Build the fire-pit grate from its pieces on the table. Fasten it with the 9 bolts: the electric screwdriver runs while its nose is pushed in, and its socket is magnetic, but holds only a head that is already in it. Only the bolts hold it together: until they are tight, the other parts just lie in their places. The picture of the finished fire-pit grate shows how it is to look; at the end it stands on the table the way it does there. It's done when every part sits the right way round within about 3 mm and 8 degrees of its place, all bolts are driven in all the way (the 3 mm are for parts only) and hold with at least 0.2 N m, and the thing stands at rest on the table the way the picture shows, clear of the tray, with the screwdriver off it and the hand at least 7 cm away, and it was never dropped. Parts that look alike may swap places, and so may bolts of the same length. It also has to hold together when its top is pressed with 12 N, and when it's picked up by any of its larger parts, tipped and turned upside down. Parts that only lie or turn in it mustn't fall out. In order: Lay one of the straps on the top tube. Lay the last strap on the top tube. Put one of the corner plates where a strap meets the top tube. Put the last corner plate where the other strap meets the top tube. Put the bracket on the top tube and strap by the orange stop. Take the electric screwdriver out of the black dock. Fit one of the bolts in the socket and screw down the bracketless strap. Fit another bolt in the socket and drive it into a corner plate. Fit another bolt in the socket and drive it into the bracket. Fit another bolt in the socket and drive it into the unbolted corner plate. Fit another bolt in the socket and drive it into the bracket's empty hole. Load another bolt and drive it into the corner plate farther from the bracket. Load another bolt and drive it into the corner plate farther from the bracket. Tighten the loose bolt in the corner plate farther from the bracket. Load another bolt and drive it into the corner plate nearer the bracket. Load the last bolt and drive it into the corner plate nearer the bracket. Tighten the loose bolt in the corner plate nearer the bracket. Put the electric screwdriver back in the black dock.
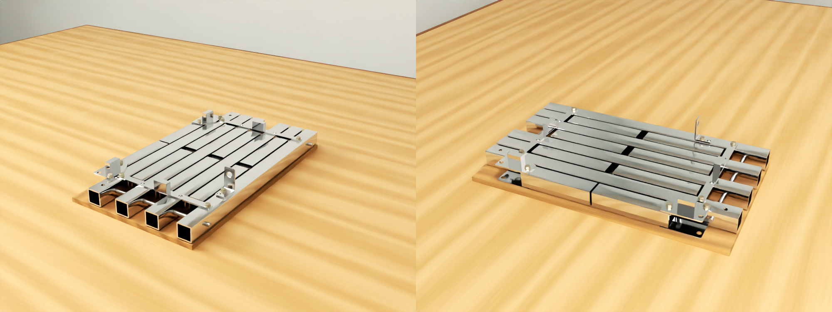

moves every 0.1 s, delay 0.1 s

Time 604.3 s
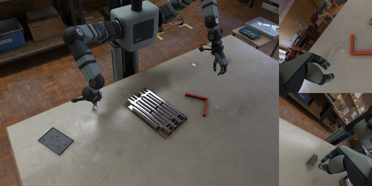C545 R447727448499600500504500600000t512532605i514547605m505537563r492534556e432634464 L616703490500600501445499583022t512478604i519444606m505443605r492466555e595610565

R501512501
R500510501
R499507501
R498503501
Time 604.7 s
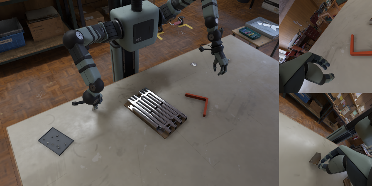C545 R447732448500600500505500600000t512532605i514547605m505537563r492534556e432637463 L616703490500600501445499583022t512478604i519444606m505443605r492466555e595610565

R496499501
R495497502
R495497502
R496497502
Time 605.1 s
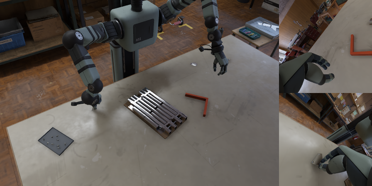C545 R446732448500600500505500600000t512532605i514547605m505537563r492534556e431637463 L616703490500600501445499583022t512478604i519444606m505443605r492466555e595610565

R496496501
R496496502
R495497502
R495498502
